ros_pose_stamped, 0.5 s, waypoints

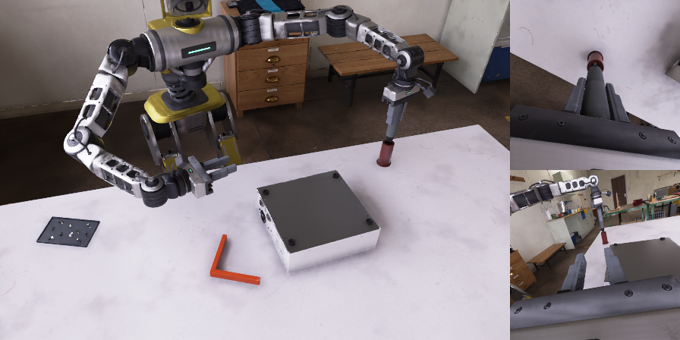R 498 -105 974, 0 100 1, 100 0 0, 30. L 526 474 941, 0 0 -100, 5 -100 0, 30. Base. Camera 1298 -491 1710, -66 38 -65, 50 86 0
right_pose: {position: {x: 0.4983, y: -0.1048, z: 0.9735}, orientation: {x: -0.498, y: -0.499, z: -0.500, w: 0.503}}
right_gripper: {position: 0.0302}
left_pose: {position: {x: 0.5262, y: 0.4742, z: 0.9406}, orientation: {x: -1.000, y: -0.027, z: 0.001, w: 0.001}}
left_gripper: {position: 0.0301}
base: {forward: 0.0000, left: 0.0000, turn_left: 0.000}

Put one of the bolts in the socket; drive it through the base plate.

right_pose: {position: {x: 0.4982, y: -0.1050, z: 0.9733}, orientation: {x: -0.498, y: -0.499, z: -0.500, w: 0.503}}
left_pose: {position: {x: 0.5288, y: 0.4744, z: 1.0350}, orientation: {x: -1.000, y: -0.027, z: 0.000, w: 0.001}}
left_gripper: {position: 0.0000}
base: {forward: 0.0001, left: -0.0001, turn_left: 0.000}
